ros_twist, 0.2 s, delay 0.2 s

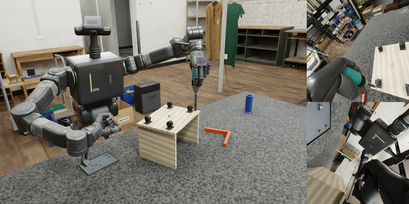R 516 -105 166, 15 99 -7, -99 16 4, 1, tips 18 35 106, 18 59 108, 6 43 74, -10 40 66, -21 39 60. L 619 224 304, 0 -1 -100, -87 50 0, 29, tips 15 -23 124, 23 -66 125, 6 -67 125, -10 -43 56, -22 -42 51. Base. Camera 1336 -492 600, -77 53 -35, 57 82 -4

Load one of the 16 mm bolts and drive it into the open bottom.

right_twist: {linear: {x: 0.000, y: 0.000, z: 0.000}, angular: {x: 0.00, y: 0.00, z: 0.00}}
right_gripper: {position: 0.001}
right_thumb: {thumb_x: 0.000, thumb_y: 0.000, thumb_z: 0.000}
right_index: {index_x: 0.000, index_y: 0.000, index_z: 0.000}
right_middle: {middle_x: 0.000, middle_y: 0.000, middle_z: 0.000}
right_ring: {ring_x: 0.000, ring_y: 0.000, ring_z: 0.000}
right_little: {little_x: 0.000, little_y: 0.000, little_z: 0.000}
left_twist: {linear: {x: 0.000, y: 0.000, z: 0.000}, angular: {x: 0.00, y: 0.00, z: 0.00}}
left_gripper: {position: 0.013}
left_thumb: {thumb_x: 0.000, thumb_y: 0.000, thumb_z: 0.000}
left_index: {index_x: 0.000, index_y: 0.000, index_z: 0.000}
left_middle: {middle_x: 0.000, middle_y: 0.000, middle_z: 0.000}
left_ring: {ring_x: 0.000, ring_y: 0.000, ring_z: 0.000}
left_little: {little_x: 0.000, little_y: 0.000, little_z: 0.000}
cmd_vel: {linear: {x: 0.000, y: 0.000}, angular: {z: 0.00}}
